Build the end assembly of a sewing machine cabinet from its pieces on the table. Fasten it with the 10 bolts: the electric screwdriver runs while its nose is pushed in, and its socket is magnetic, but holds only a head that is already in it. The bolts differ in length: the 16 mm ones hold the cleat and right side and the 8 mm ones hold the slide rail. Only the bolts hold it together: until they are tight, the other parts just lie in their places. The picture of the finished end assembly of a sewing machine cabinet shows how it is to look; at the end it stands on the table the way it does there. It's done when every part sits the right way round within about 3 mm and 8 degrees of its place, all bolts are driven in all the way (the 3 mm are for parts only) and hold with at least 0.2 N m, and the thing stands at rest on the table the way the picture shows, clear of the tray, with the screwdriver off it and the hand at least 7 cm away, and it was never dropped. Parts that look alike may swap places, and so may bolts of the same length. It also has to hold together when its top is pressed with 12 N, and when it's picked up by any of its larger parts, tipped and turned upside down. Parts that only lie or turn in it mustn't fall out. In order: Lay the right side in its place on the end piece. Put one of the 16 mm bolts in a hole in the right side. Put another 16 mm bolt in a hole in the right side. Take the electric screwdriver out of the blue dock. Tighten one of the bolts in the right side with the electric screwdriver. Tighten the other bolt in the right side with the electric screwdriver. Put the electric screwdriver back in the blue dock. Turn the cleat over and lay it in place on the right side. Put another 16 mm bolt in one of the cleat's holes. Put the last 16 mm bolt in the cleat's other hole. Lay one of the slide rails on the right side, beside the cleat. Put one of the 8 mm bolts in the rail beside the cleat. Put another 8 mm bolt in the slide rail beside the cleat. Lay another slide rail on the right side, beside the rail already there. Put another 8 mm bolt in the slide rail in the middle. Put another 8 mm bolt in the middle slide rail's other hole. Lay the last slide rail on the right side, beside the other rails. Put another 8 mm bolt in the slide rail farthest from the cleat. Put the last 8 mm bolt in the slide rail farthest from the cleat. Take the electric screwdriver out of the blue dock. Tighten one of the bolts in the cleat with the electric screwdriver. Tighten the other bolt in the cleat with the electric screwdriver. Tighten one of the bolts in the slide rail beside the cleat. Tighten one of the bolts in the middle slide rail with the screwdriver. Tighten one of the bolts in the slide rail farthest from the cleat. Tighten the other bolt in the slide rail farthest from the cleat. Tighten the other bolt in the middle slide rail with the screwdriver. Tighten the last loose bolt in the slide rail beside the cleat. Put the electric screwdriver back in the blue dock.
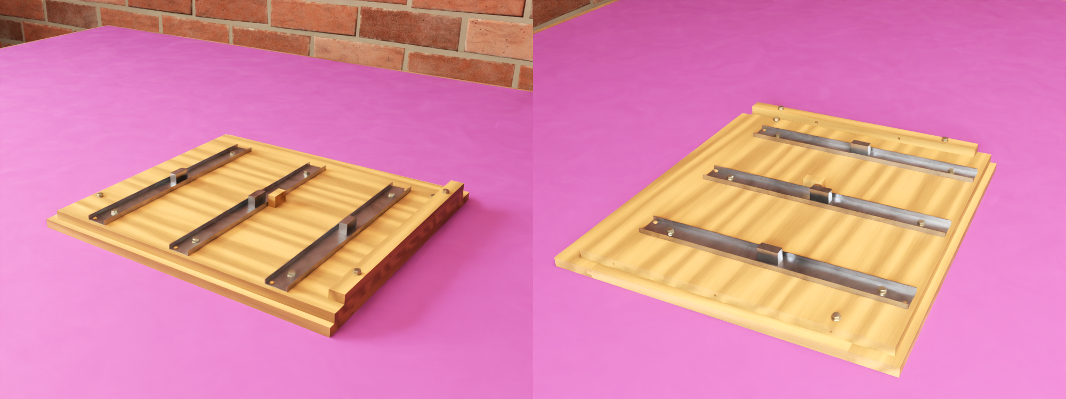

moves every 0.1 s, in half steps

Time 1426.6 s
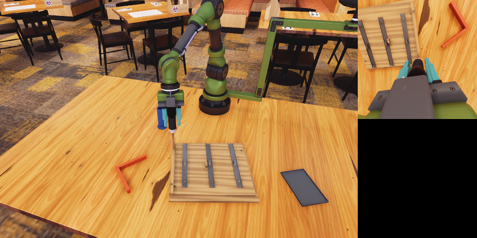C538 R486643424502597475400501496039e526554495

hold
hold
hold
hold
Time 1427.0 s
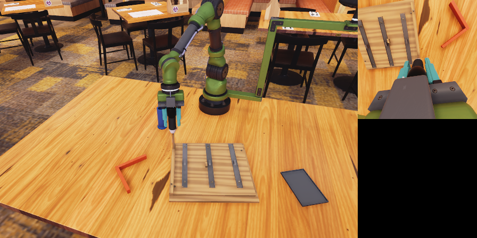C538 R486643424502597475400501495039e526554495

hold
hold
R501510503
hold
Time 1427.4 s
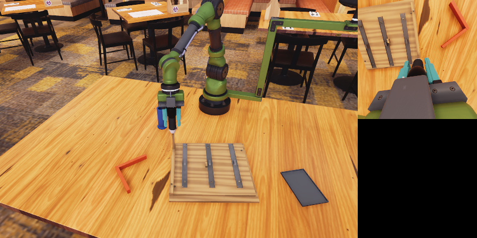C538 R486643424502597475400501495039e526554495

hold
R500508500
hold
R500510500
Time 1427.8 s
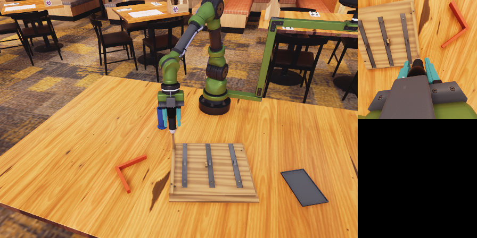C538 R486643424502597475400501495039e526554495

hold
hold
hold
hold
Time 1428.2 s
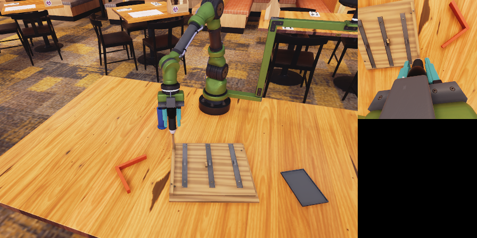C538 R486644424502597475400501495039e526554495

hold
hold
hold
R500510500
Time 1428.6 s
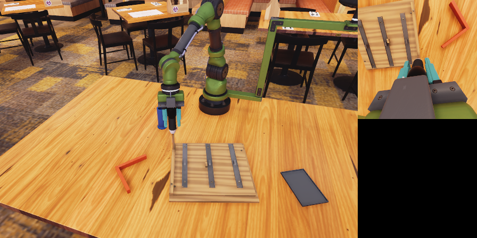C538 R486644424502597475400501495039e526554495

hold
hold
hold
hold
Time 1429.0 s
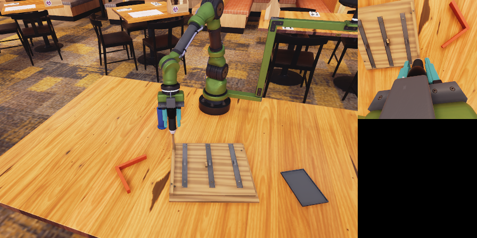C538 R486644424502597475400501495039e526554495

hold
hold
hold
hold
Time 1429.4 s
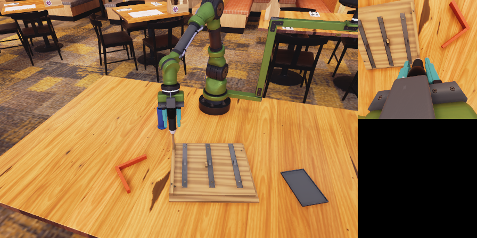C538 R486644424502597475400501495039e526554495

hold
hold
hold
hold
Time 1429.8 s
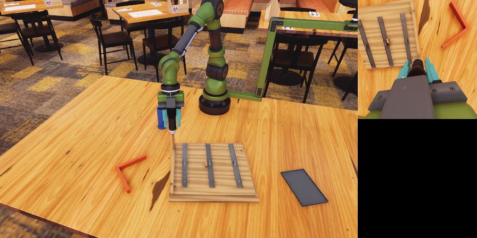C538 R486644424502597475400501495039e526554495

hold
hold
hold
hold
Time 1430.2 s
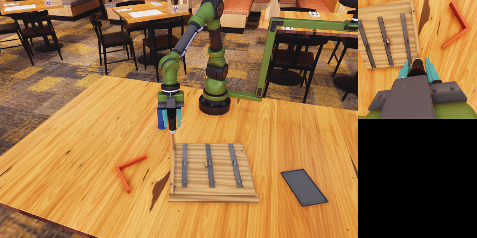C538 R486644424502597475400501495039e526554495

hold
hold
hold
hold
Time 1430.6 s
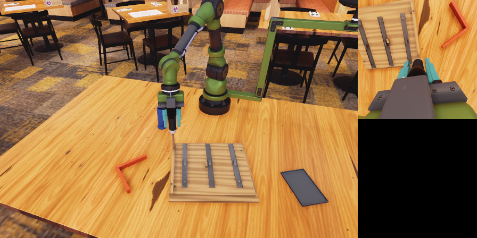C538 R486644424502597475400501495039e526554495

hold
hold
hold
hold
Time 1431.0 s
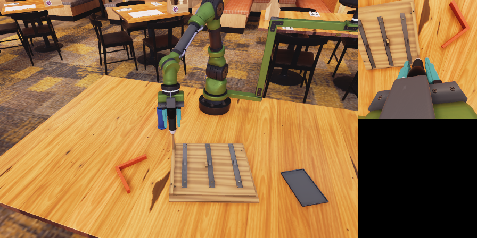C538 R486644424502597475400501495039e526554495

hold
hold
R499504502
R499500502
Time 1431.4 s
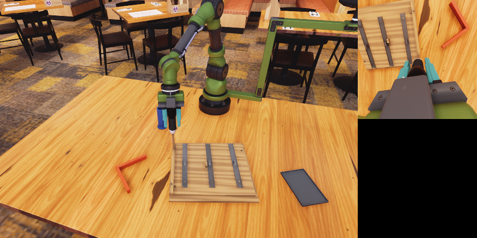C538 R486644424502597475400501495039e526554495

R500498500500496500500
R500498500500490500500
R500494500
R500490500
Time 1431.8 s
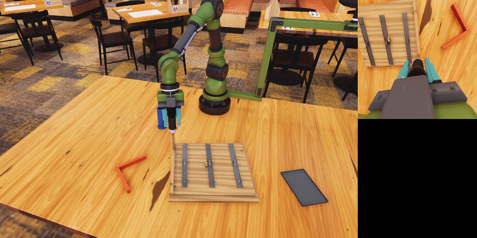C538 R486643424503597475400501491039e526554495

hold
R500494500
hold
hold
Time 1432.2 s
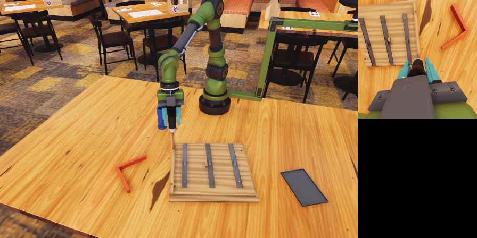C538 R486642424503597475400501491039e526554495

hold
hold
hold
hold
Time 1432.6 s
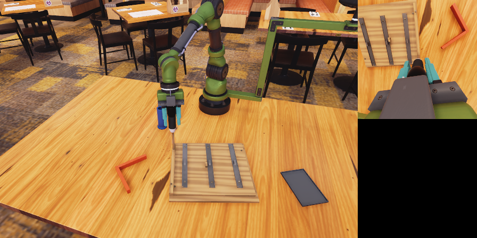C538 R486642424503597475400501491039e526554495

hold
hold
hold
hold
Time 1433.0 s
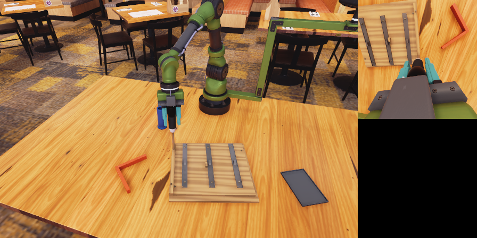C538 R486642424503597475400501491039e526554495

hold
hold
hold
hold
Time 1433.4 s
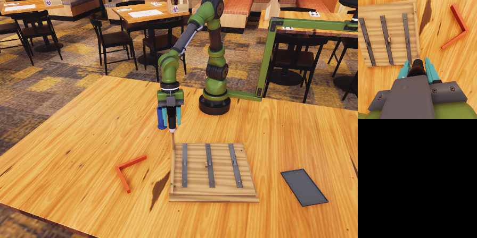C538 R486642424503597475400501491039e526554495

hold
hold
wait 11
R500496500
R501490498
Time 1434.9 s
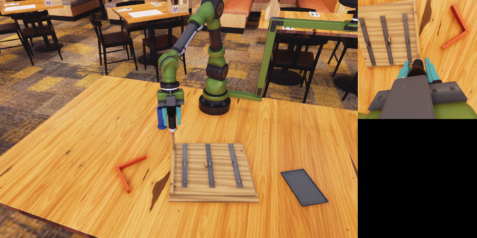C538 R486642424503597475400501491039e526554495

R500484493
R499480481
R500476463
R501474443
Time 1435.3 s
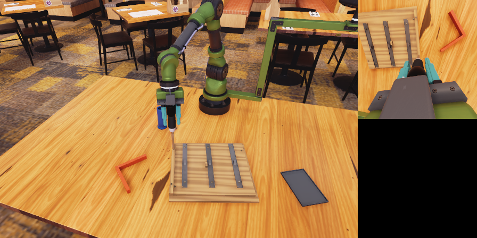C538 R486638418503597475400501491039e525555493

R499476421499502502500
R499482409499504502500e470526444
R500488403
R497494404
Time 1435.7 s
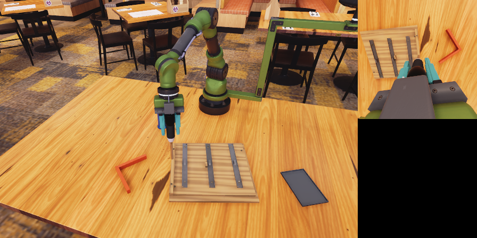C538 R486634399502597476400500493039e520560482

R500502403498502499500
R499508409500504500500
R498510423
R499510442497502501500
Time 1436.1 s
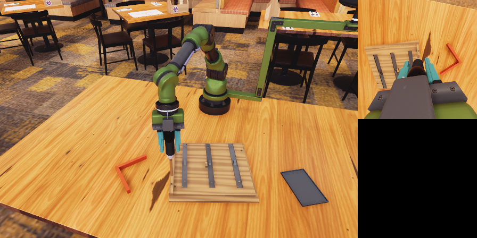C538 R485636381502597476400501495039e516571467

R498508464
R499506481
hold
hold
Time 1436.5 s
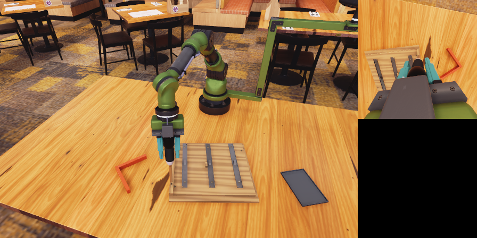C538 R485638377502597475400500495039e515575463

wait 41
R500500500
R499504502
R499508502
R499510502
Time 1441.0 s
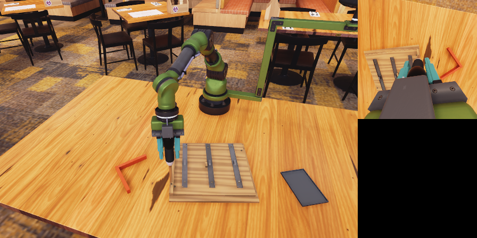C538 R485639378502597475400500495039e515575463

R501508503
R501506503
R500504500
hold
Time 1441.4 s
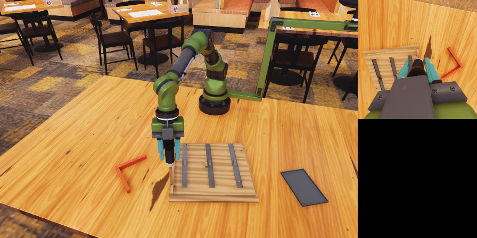C538 R485640378502597475400500495039e515574463

hold
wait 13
R500500500
R500504500
R499506502
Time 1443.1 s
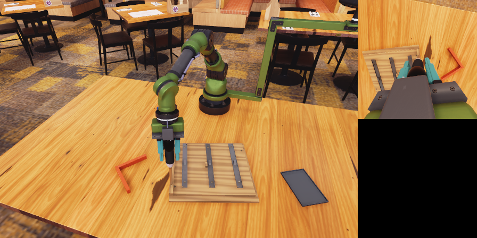C538 R485641378502597475400500495039e515575463

R499504502
R502504501
R502506501
hold
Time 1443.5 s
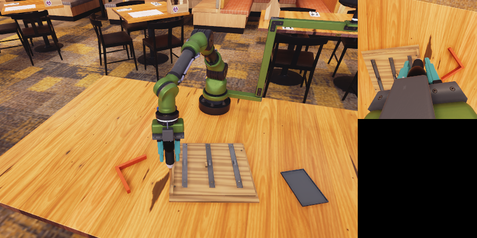C538 R485642378501597475400500495039e515574463

R500506500
R500508500
hold
R500510500
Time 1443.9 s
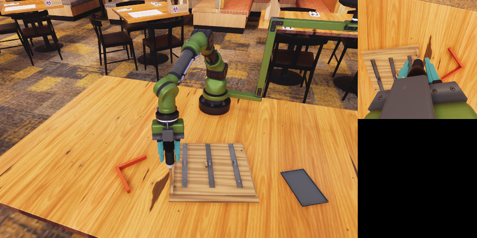C538 R485642378501597475400500495039e515575463

R499512502
hold
hold
hold
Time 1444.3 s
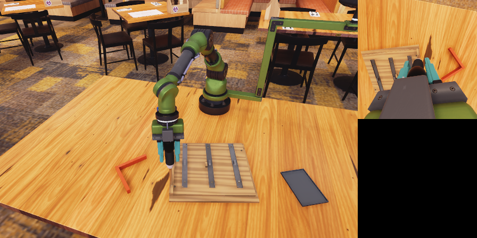C538 R485643378502597474400500495039e515574463

hold
hold
hold
R500510500
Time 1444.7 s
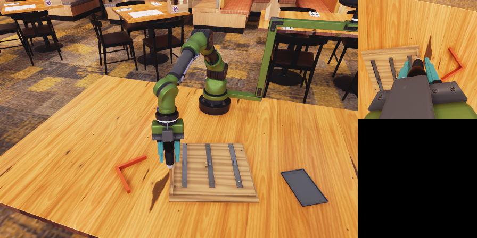C538 R485643378502597474400500495039e515574463

hold
hold
hold
hold
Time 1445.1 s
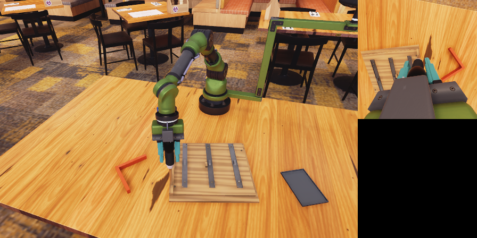C538 R485643378502597475400500495039e514575463

hold
R500510500
hold
hold
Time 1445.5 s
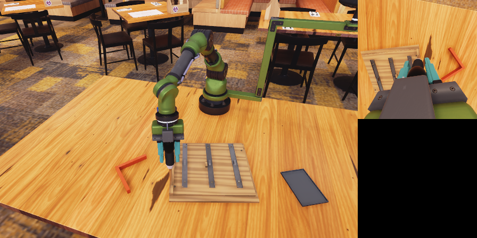C538 R485643378502597475400500495039e514575463

hold
hold
R500510500
hold
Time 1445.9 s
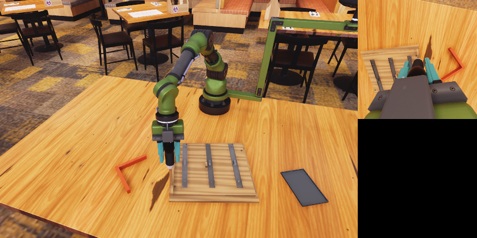C538 R485643378502597475400500495039e515575463

hold
hold
R499510502
hold
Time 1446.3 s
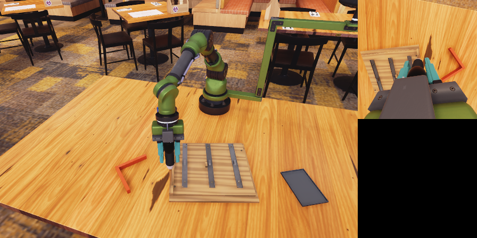C538 R485643378502597475400500495039e514575463

hold
hold
hold
R500510500
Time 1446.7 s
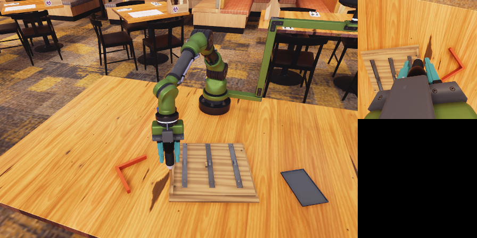C538 R485643378502597474400501495039e514575463

hold
hold
hold
R500510500
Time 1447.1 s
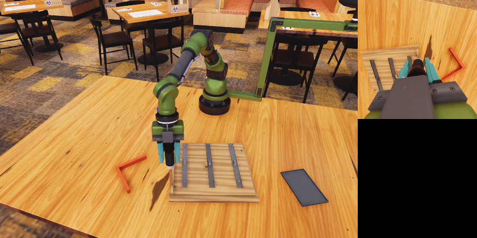C538 R485644378502597475400500495039e514575463

hold
hold
hold
hold
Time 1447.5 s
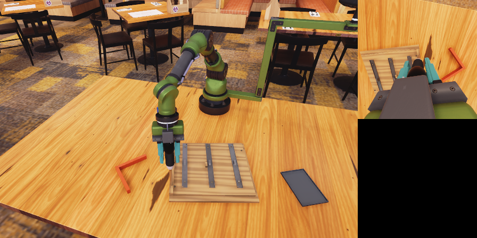C538 R485644378502597475400500495039e514575463

R502510501
hold
hold
R500510500
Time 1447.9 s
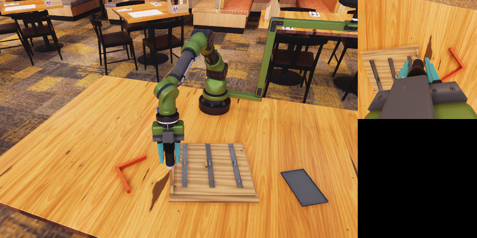C538 R485644378501597475400500495039e515575463

hold
hold
hold
hold
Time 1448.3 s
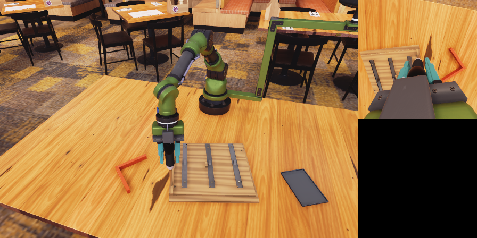C538 R485644378501597475400500495039e515575463

hold
hold
hold
hold
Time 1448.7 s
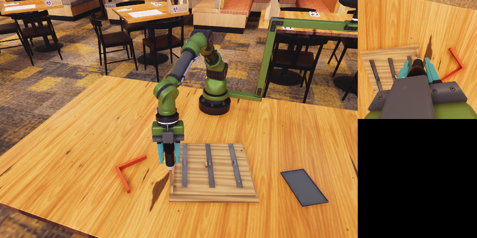C538 R485644378502597475400500495039e514575463

hold
hold
hold
hold
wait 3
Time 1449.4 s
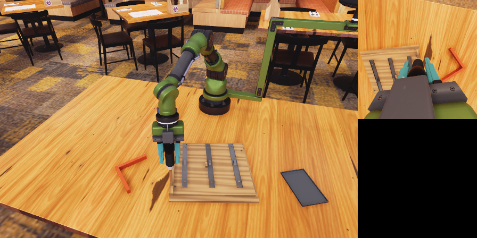C538 R485644378501597475400500495039e514575463

hold
hold
hold
hold
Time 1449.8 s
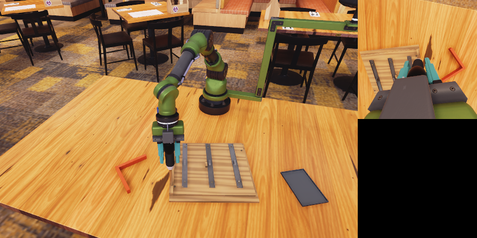C538 R485644378501597475400500495039e514575463

hold
hold
R500506500
R500502500
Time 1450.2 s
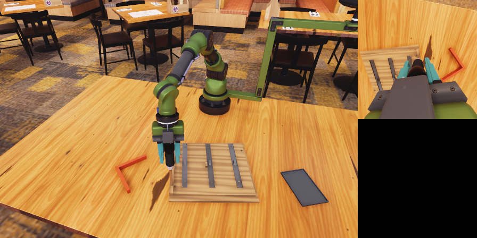C538 R485644378502597475400500495039e515575463

R500500500500498500500
R499498502500492500500
R499496502500492500500
R500492500
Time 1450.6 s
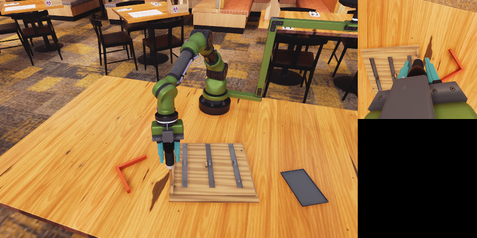C538 R485643378503597474400501491039e514575463

R500490500502498501500
hold
hold
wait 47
R500496500
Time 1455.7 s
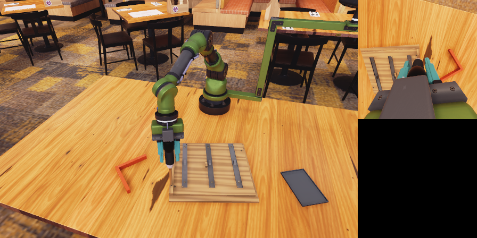C538 R485642378503597475400500490039e514575463

R500494500
R504490500
R508486502500502500500
R519486506
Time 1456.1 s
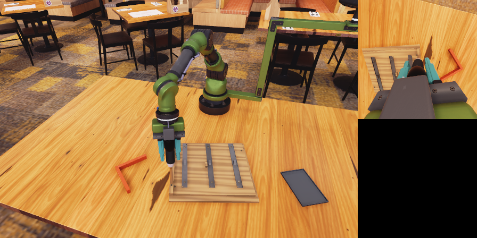C538 R486641378503597475400500491039e515574463

R532488512500504500500
R543492513500504500500
R543498513500504500500
R535504511500504500500
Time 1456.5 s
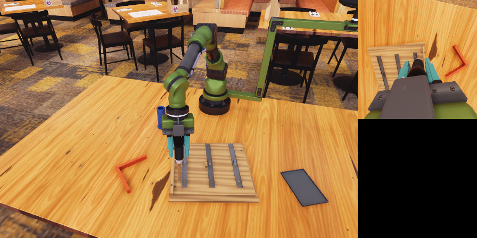C538 R494639381502597475400500494039e519570467

R524506507
R513504505
hold
hold
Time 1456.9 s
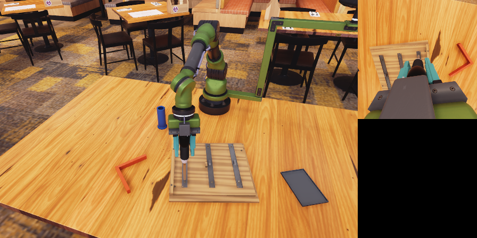C538 R497640382501597475400500495039e521568468

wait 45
R500500500
R500504500
R501508503
R501510503
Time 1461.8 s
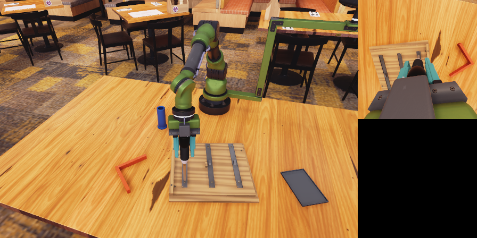C538 R497642382502597475400500495039e521568468

R499508502
R499506502
hold
R500500500
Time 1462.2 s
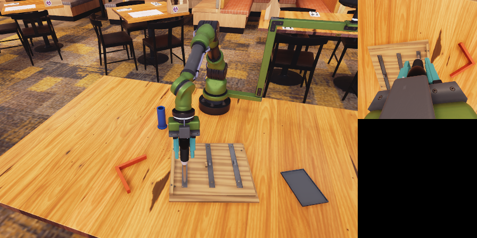C538 R497643382501597475400500495039e521568468

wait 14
R500502500
R500504500
R500504500
R500504500
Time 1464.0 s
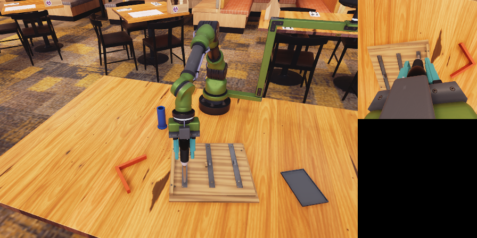C538 R497644382501597475400500495039e520568468

R500506500
R500508500
R500510500
R500510500
